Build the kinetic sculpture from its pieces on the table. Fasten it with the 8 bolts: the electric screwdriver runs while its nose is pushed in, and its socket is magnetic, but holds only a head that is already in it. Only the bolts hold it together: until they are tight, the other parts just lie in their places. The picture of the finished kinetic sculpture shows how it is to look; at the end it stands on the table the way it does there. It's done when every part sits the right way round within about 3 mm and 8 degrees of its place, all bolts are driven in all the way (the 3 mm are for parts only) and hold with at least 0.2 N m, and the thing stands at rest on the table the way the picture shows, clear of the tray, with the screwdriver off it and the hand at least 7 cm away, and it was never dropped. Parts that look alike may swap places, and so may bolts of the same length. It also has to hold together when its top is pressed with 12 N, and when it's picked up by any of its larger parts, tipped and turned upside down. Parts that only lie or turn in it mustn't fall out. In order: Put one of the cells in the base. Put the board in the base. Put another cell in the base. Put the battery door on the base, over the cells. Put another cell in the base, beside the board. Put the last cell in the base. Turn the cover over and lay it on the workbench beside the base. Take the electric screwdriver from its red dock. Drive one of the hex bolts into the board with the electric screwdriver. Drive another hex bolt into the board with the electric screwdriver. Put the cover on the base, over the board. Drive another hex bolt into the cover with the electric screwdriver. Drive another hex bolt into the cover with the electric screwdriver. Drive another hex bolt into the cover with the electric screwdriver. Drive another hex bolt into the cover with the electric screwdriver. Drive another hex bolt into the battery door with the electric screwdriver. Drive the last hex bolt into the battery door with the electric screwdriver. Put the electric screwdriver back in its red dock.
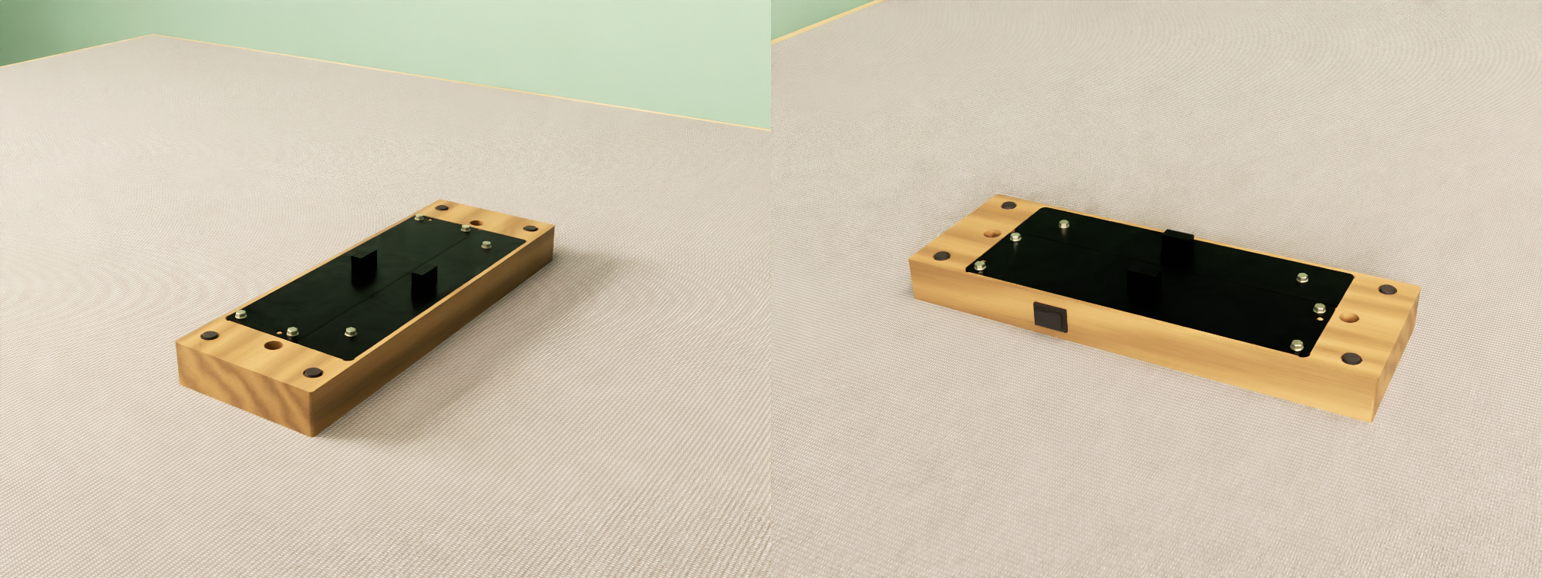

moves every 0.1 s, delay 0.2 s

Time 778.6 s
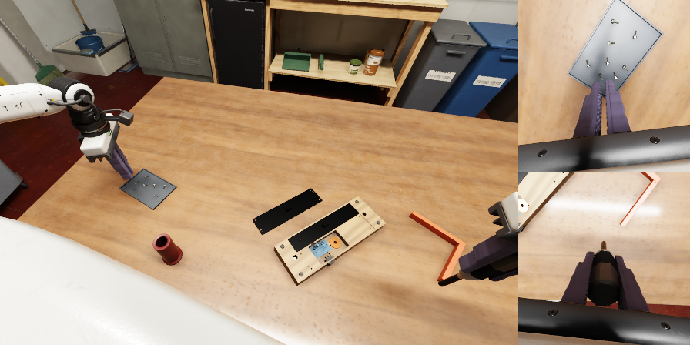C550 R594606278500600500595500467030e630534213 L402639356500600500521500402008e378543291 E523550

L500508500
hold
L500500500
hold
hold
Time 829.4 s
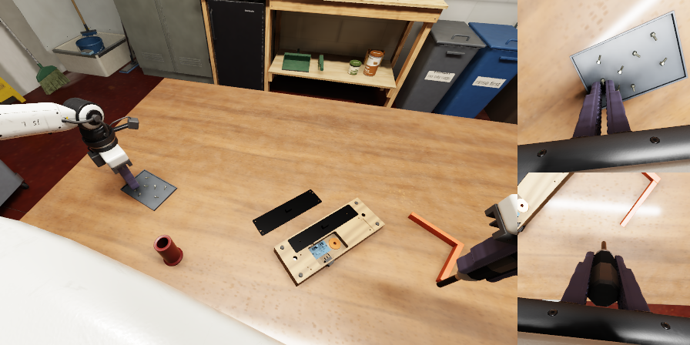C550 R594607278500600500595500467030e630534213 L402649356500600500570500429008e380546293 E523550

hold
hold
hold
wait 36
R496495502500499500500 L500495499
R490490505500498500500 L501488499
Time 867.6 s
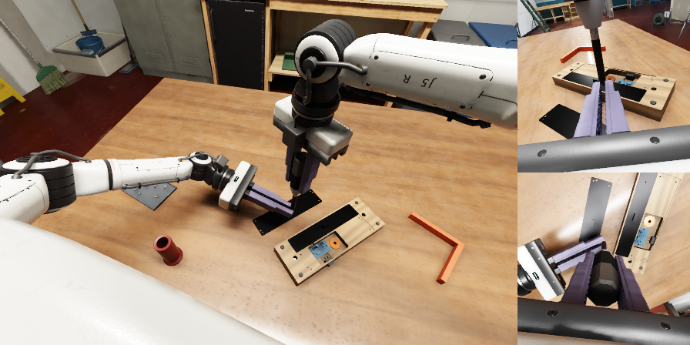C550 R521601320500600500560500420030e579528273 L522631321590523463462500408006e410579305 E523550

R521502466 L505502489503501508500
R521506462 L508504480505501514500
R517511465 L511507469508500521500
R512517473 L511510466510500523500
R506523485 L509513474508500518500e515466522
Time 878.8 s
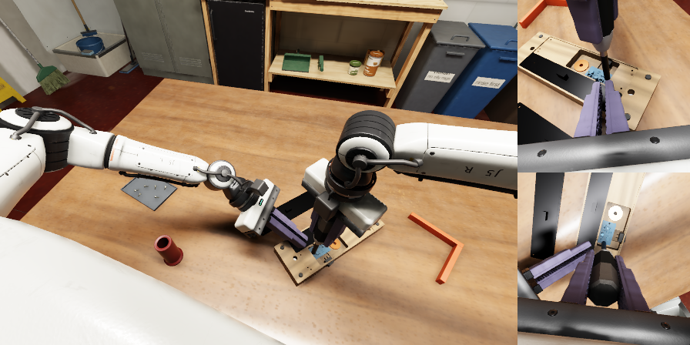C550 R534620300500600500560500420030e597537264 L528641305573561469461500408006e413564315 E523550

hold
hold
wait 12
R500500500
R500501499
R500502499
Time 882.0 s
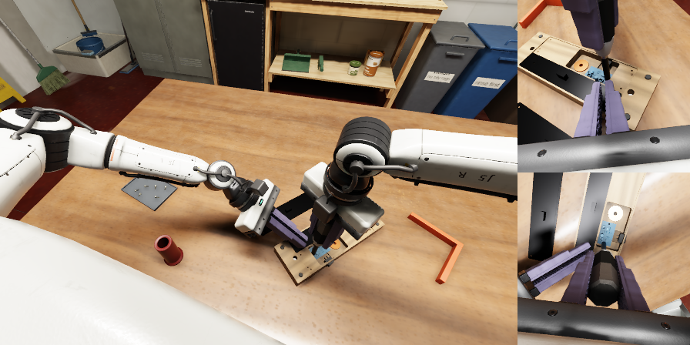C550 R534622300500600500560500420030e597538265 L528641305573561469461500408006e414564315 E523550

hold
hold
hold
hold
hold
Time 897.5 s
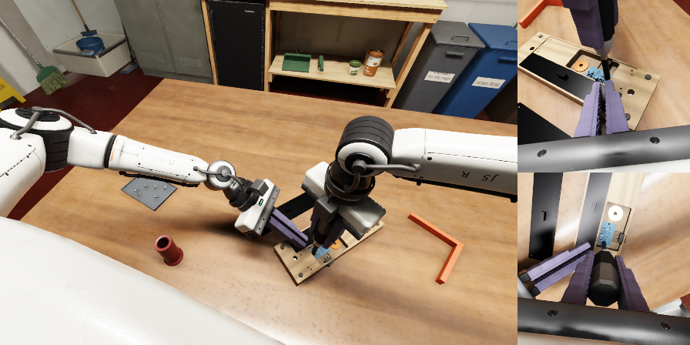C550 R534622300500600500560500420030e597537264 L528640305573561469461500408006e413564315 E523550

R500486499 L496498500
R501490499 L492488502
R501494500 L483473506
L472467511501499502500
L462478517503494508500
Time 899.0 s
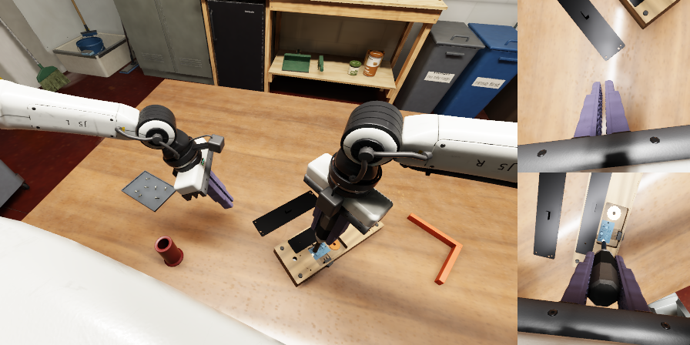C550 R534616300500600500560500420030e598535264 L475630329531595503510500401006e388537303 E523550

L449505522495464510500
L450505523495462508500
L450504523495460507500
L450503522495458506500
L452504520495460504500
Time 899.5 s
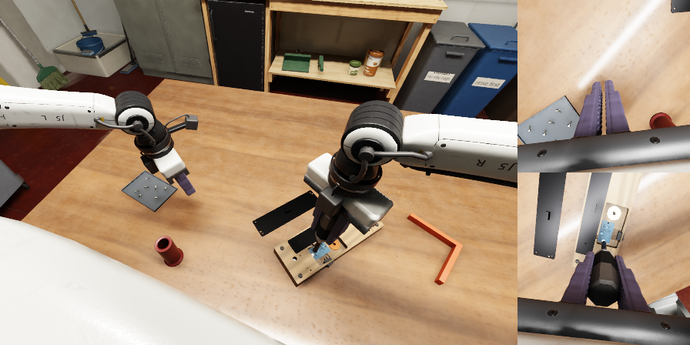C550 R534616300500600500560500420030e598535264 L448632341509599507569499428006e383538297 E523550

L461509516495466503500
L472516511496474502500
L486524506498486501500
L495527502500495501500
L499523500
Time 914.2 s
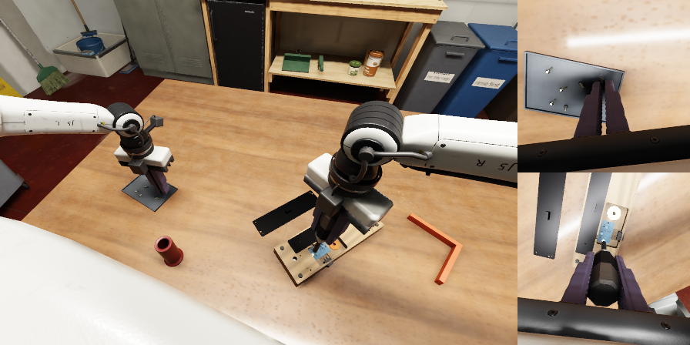C550 R534616300500600500560500420030e598535264 L426649351500600500598500481006e386542301 E523550

hold
L500501500500500500494
hold
hold
hold
hold
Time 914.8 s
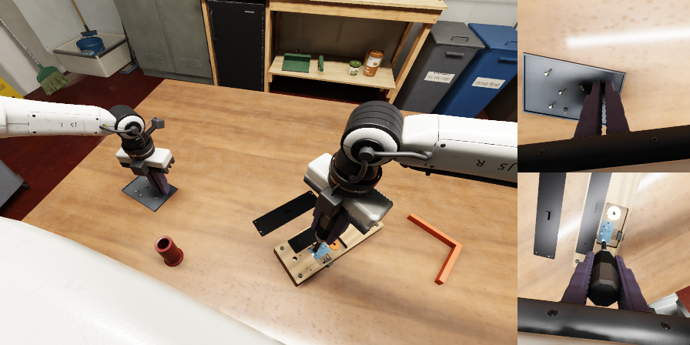C550 R534616300500600500560500420030e598535264 L426650351500600500598500481002e386542301 E523550

hold
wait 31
R499498500 L500500500
R499491500 L500494500
R498482502 L501485500500501500500
R494472508500502500500 L506473499501506499500
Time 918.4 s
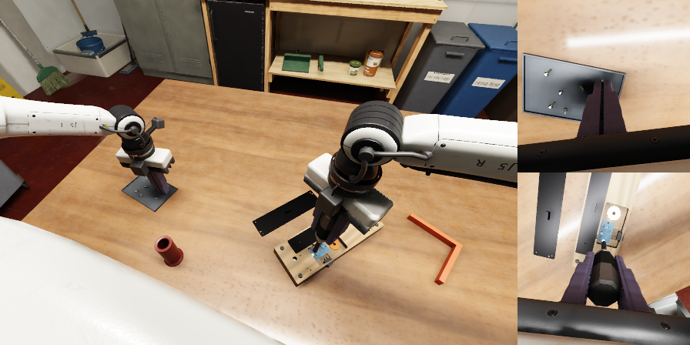C550 R534616300500600500560500420030e598534264 L426650351500600500598500481002e386542301 E523550

R488468516500504500500 L515469498503514499500
R481472526500507500500 L530477495506526498500
R478480533500508500500 L543489491507536496500
R478486534501508500500 L550496488508540494500
R481489529501507500500 L552498486508541492500e505499506
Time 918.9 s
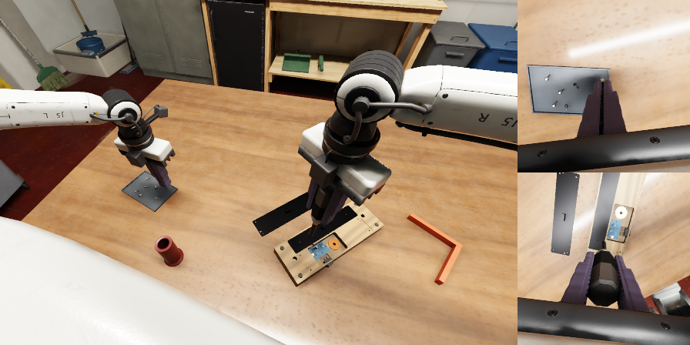C550 R528602309500600500554500416030e588528269 L436638349504600507588500453002e384540298 E523550

R486491519501505500500 L553498483507540490500
R492494511 L554497481506538488500
R497497505501501500500 L553497481506534484500
L553497482505531481500
R500499500 L554498483503528478500
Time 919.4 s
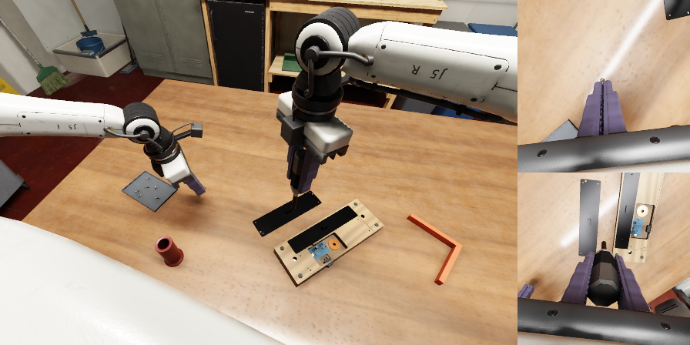C550 R520598320500600500546500411030e578527273 L465637340527596509533500406002e386541301 E523550

L556498484501525475500
L554499484499521473500
L552498484497517471500
L552495481495514469500
L551492479493513468500
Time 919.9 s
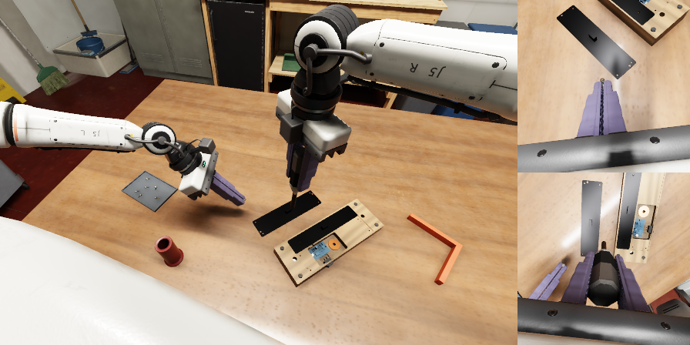C550 R520598320500600500546500411030e578527273 L494636331566574490486499401002e393552305 E523550

L547492482492512470500
L540494486492510474500
L527497491495507482500
L516501495497504490500
hold
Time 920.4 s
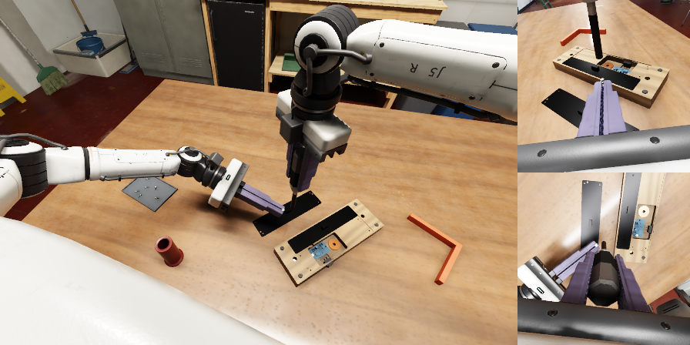C550 R520598320500600500546500411030e578527273 L519632321589529464463499407002e408576306 E523550

L502501499
hold
hold
hold
hold
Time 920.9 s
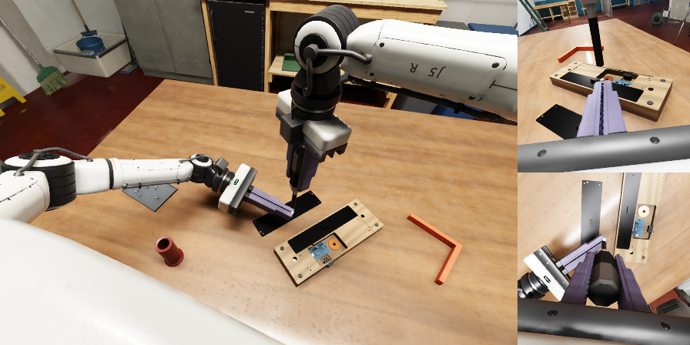C550 R520598320500600500546500411030e578527273 L521633320589524462461500408002e410578306 E523550

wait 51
R500501500
R501507500
R501512500
R501511499
R501509499
R501506499 L500499500
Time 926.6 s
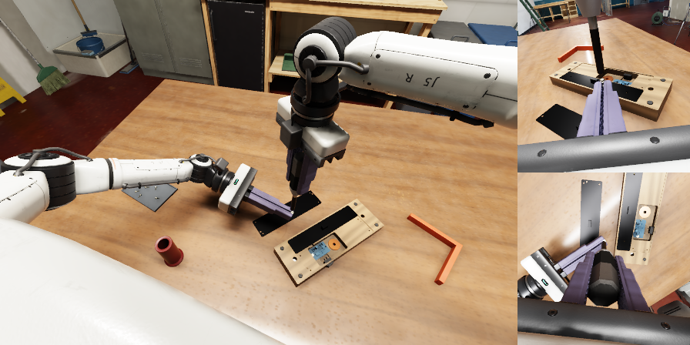C550 R520602320500600500546500411030e578529273 L521633320589524462461500408002e410578306 E523550

R501504500
R500502500
R500502500
R500502500 L500498500500500499500
hold
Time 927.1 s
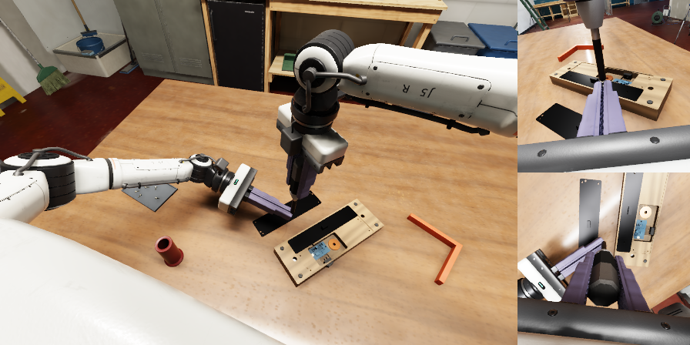C550 R520604320500600500546500411030e579530273 L521633320589525462461500408002e410578306 E523550

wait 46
R500501500
R500500501
L500499500
hold
R500502500501496500500
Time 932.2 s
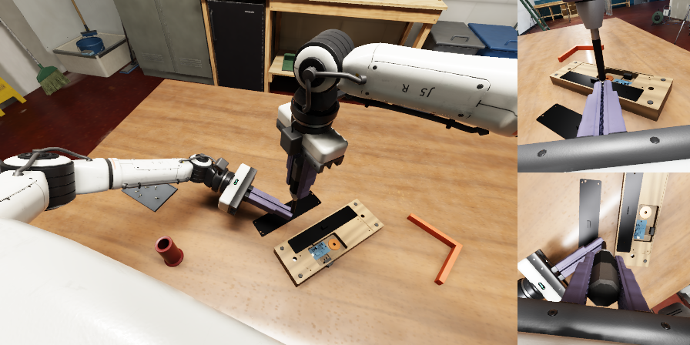C550 R521604320500600500546500411030e578530273 L521633320589524462461500408002e410578306 E523550

R501502501500489500500
R501502501500482500500
R500501500500477500500
R500501500501475500500
R501501500501474500500
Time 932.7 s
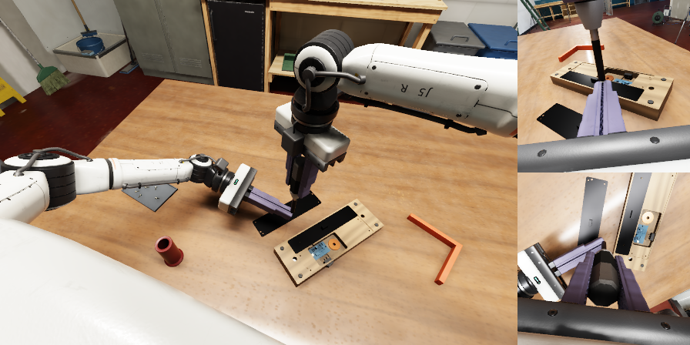C550 R521604320500600500562500422030e578531273 L521633321589524462461500408001e410578306 E523550

R501501500501473500500
R501501500501473500500
R501500500501474500500
R501500501500474500500
R501500501500474500500
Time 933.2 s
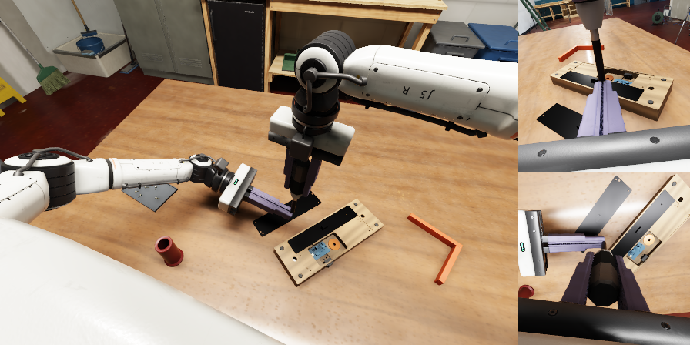C550 R521604320500600500592500461030e579532273 L521633321589524462461500408001e410578306 E523550

R501500501501474500500
R501500500501474500500
R501500500501475500500
R500500500501478500500
R500500501501483499500
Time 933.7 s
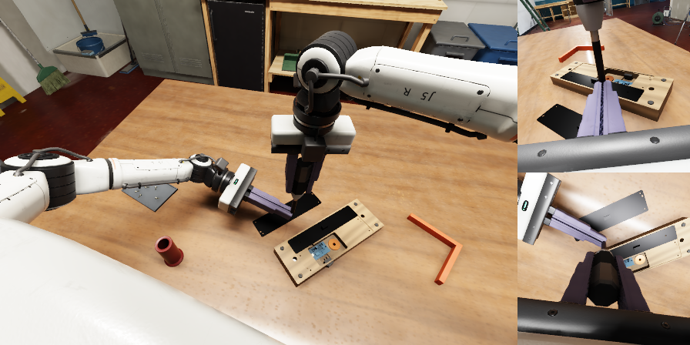C550 R521605320499600500600501509030e580533273 L521633321590524462461500408002e410578306 E523550

R499499501500490499500
hold
R500500500501502500500
R500500500501508500500
R501500501501511500500
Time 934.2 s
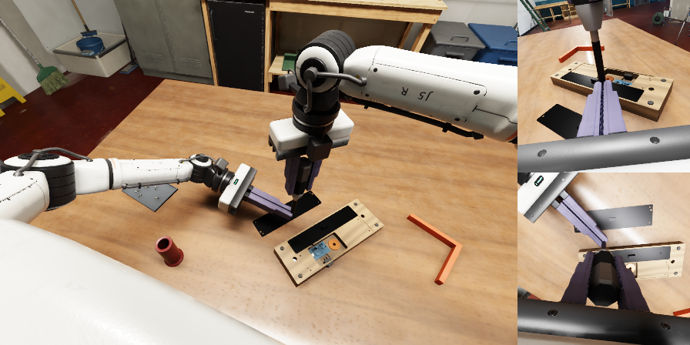C550 R521604320500600499596501529030e579533273 L521633321590524462461500408002e410578306 E523550

R500500501501511500500
R500500501501508500500
hold
hold
hold
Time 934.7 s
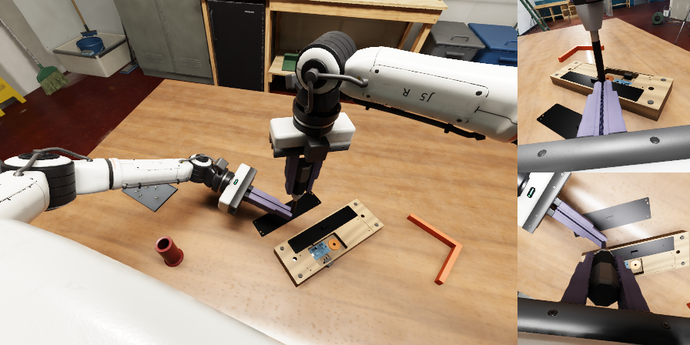C550 R521605320499600499599501514030e579533273 L521633321589524462461500408002e410578306 E523550

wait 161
L500500499500500500515
L500500499500500500507
hold
hold
hold
hold
hold
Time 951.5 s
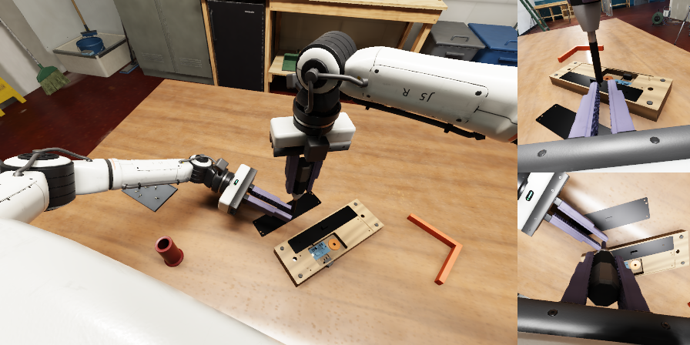C550 R521605320499600500599501514030e579533273 L521633320590524463461500408008e410578306 E523550

R501494499
R504489497
R513490490
R523497483 L500500500
R532503478 L506501496502500505500
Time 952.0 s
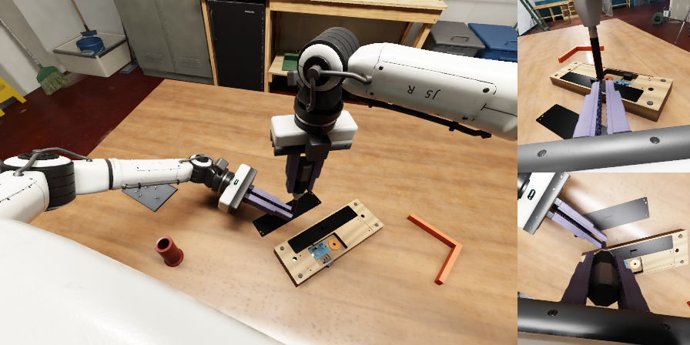C550 R523602319499600501599501514030e583531272 L521633320589524462461500408007e410578305 E523550

R537506476 L513503489504500510500
R535509476 L522506480507500518500
R528513478 L528508474510500524500
R518520486 L525510477509500521500
R509525494 L517514484506500515500
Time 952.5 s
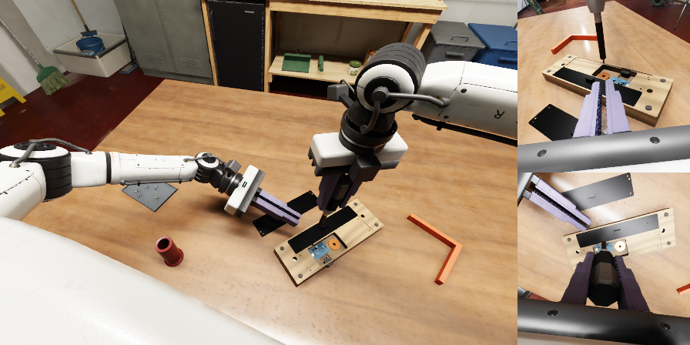C550 R540605307499600501599501514030e601533261 L528635314583544465461499408007e413568312 E523550

R503522498 L508515492503500508500
R501513500 L502512497
R500506500 L500509499
L500506500
hold
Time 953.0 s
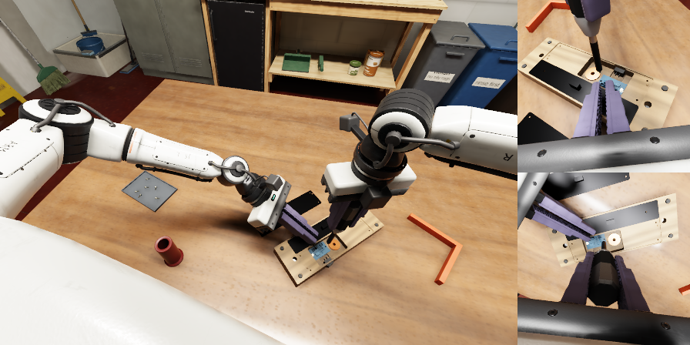C550 R544616305499600500599501514030e603538260 L535642308573561469461500408007e421563318 E523550

L499503499500500501500
hold
hold
hold
hold
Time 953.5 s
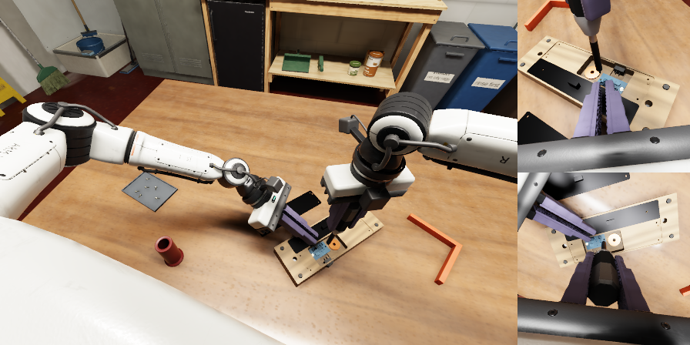C550 R544616305499600500599501514030e603538260 L535642308573561469461500408007e421563318 E523550

hold
hold
L499503500
hold
hold
L499503499
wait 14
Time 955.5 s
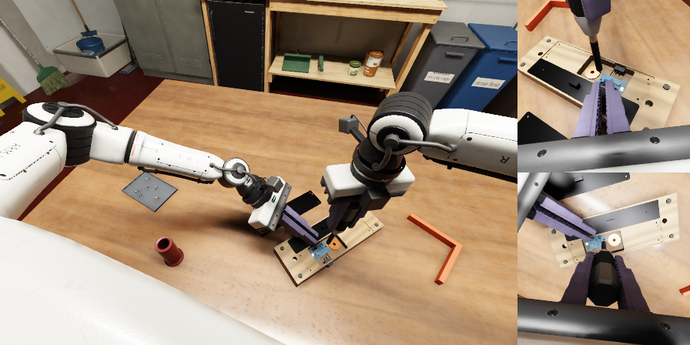C550 R544616305499600500599501514030e603538260 L535642308573561469461500408007e421563318 E523550

hold
hold
hold
hold
hold
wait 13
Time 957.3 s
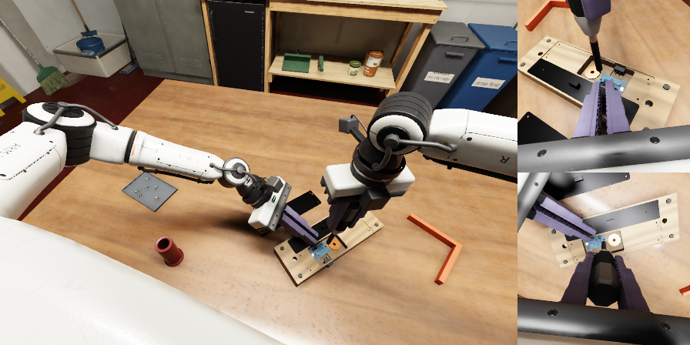C550 R544616305499600500599501514030e603538260 L535642308573561469461500408007e421563318 E523550

hold
hold
hold
hold
hold
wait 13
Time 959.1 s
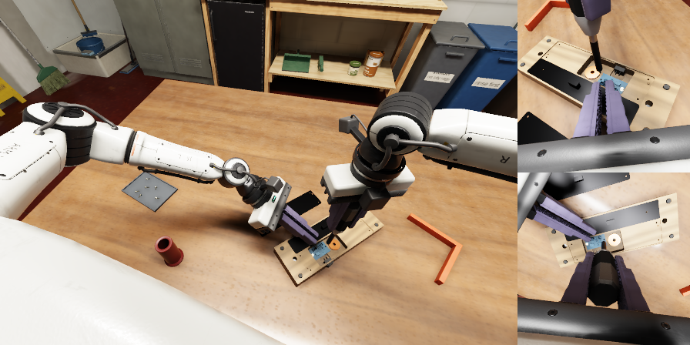C550 R544616305499600500599501514030e603538260 L535642308573561469461500408007e421563318 E523550

hold
hold
hold
hold
hold
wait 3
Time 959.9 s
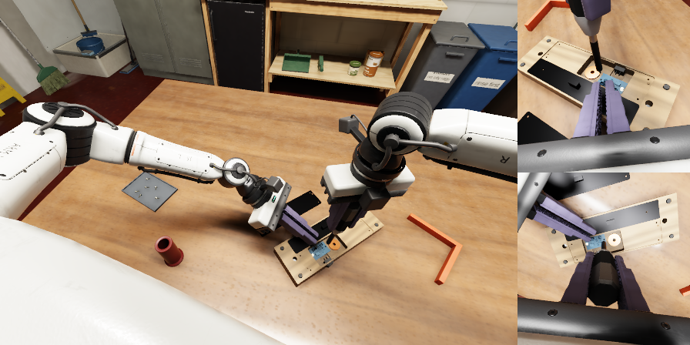C550 R544616305499600500599501514030e603538260 L535642308573561469461500408007e421563318 E523550

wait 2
R500503501
R500508502
R500510501
R499509501
R499506500
R500503500
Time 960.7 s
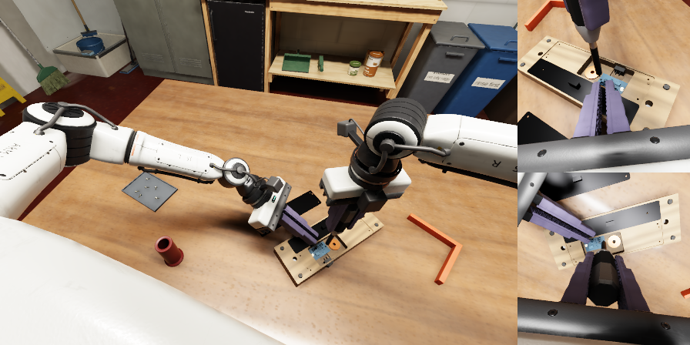C550 R544619305499600500599501514030e602540260 L535642308573561469461500408007e421563318 E523550

R500502500
hold
R500501499
hold
hold
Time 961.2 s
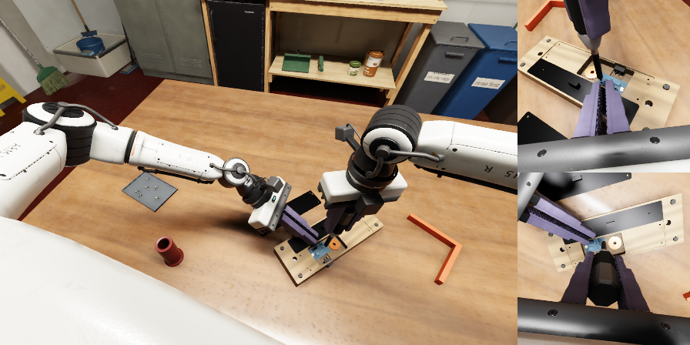C550 R544621305499600500599501514030e602540260 L535642308573561469461500408007e421563318 E523550

hold
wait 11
R501501501
R502500501
R503500501
hold
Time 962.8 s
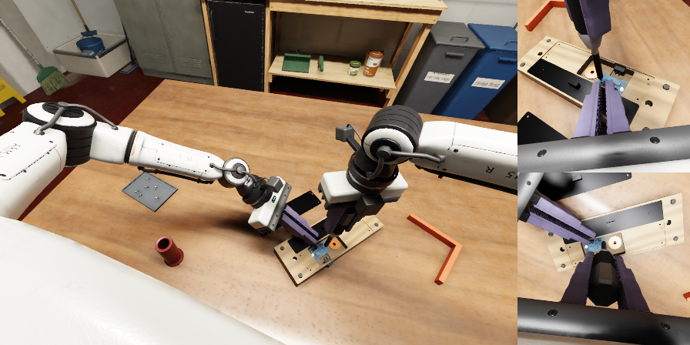C550 R544621305499600500599501514030e603541260 L535642308573561469461500408007e421563318 E523550

hold
R500499501500500499500
R499500501
hold
R500500500
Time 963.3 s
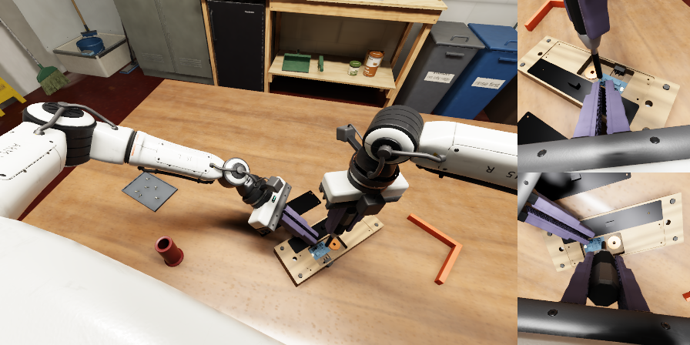C550 R544621305499600500599501514030e602541260 L535642308573561469461500408007e421563318 E523550

hold
hold
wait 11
R500500500
R500501500
R500502500
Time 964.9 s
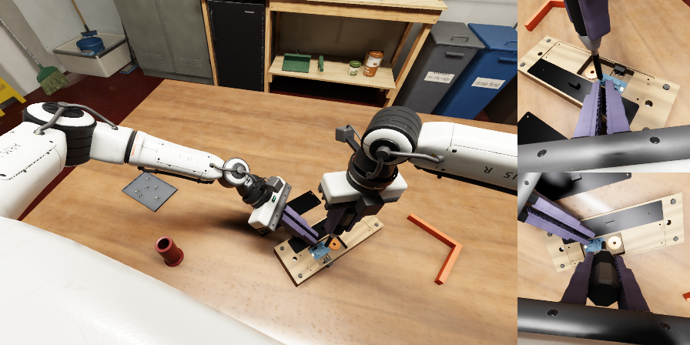C550 R544621305499600500599501514030e602541260 L535642308573561469461500408007e421563318 E523550

R500503501
R500504501
R501506500
R501507500
R501507500
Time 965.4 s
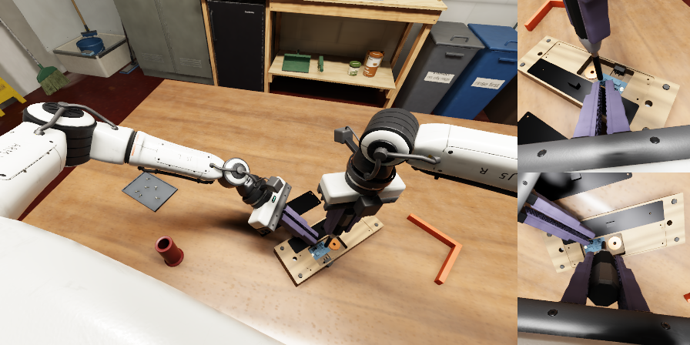C550 R544623305499600500599501514030e602542261 L535642308573561469461500408007e422563318 E523550

R501507501
R501507501
hold
hold
hold
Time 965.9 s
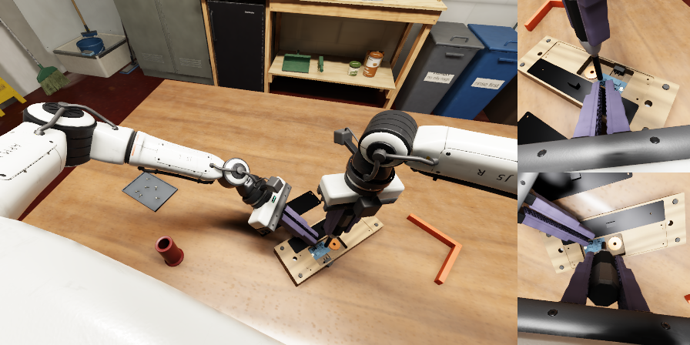C550 R544623306499600500599501514030e602542261 L535642308573561469461500408007e422563318 E523550

hold
hold
hold
hold
hold
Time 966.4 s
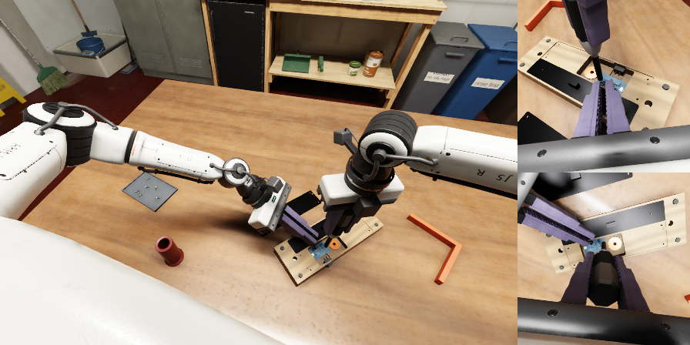C550 R544623306499600500599501514030e602542261 L535642308573561469461500408007e422563318 E523550

hold
hold
hold
hold
hold
